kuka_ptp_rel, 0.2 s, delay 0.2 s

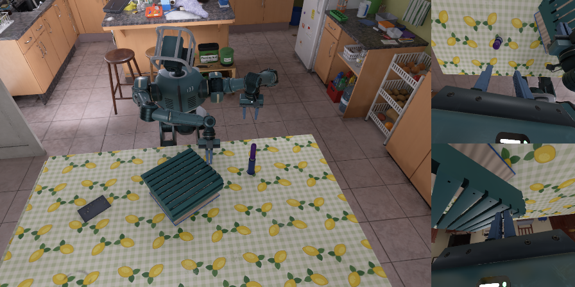R joints 105 -12 -105 81 -110 82 -85, 490 133 205, 61 -6 -79, -1 100 -9, 6. L joints 136 63 -103 97 -65 115 26, 389 352 404, 0 0 -100, -18 -98 0, 46. Torso joints 350. Base. Camera 1468 93 1283, -72 6 -70, 9 100 -2

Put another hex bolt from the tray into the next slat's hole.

R: PTP_REL {A1 -0.28, A2 -0.04, A3 -0.34, A4 0.24, A5 -0.27, A6 -0.17, A7 0.44}
R: GRIP(0.0)
